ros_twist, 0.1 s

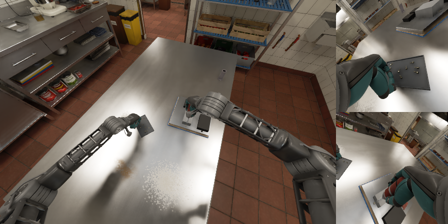R 544 -114 965, -3 0 -100, 98 21 -3, 27, tips 15 26 124, 24 67 125, 6 68 126, -11 43 56. L 553 215 775, 2 0 -100, -90 44 -2, 0, tips 17 -40 106, 19 -53 108, 6 -44 69, -10 -42 61. Base. Head 1 58. Camera 228 1 1478, 52 1 -85, 1 -100 0

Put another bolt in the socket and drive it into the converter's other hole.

right_twist: {linear: {x: 0.000, y: 0.000, z: 0.000}, angular: {x: 0.00, y: 0.00, z: 0.00}}
right_gripper: {position: 0.012}
right_thumb: {thumb_x: 0.000, thumb_y: 0.000, thumb_z: 0.000}
right_index: {index_x: 0.000, index_y: 0.000, index_z: 0.000}
right_middle: {middle_x: 0.000, middle_y: 0.000, middle_z: 0.000}
right_ring: {ring_x: 0.000, ring_y: 0.000, ring_z: 0.000}
left_twist: {linear: {x: -0.086, y: -0.023, z: -0.002}, angular: {x: 0.05, y: 0.00, z: -0.72}}
left_gripper: {position: 0.000}
left_thumb: {thumb_x: 0.000, thumb_y: 0.000, thumb_z: 0.000}
left_index: {index_x: 0.000, index_y: 0.000, index_z: 0.000}
left_middle: {middle_x: 0.000, middle_y: 0.000, middle_z: 0.000}
left_ring: {ring_x: 0.000, ring_y: 0.000, ring_z: 0.000}
cmd_vel: {linear: {x: 0.000, y: 0.000}, angular: {z: 0.00}}
head: {pan: 0.00, tilt: 0.00}
